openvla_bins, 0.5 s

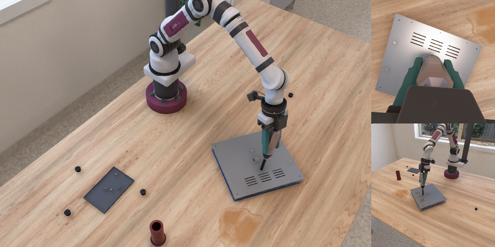R 263 73 997, 11 78 62, -85 39 -34, 33. Camera 986, 1 -63 -77

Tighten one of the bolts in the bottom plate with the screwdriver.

128 128 128 128 128 128 1
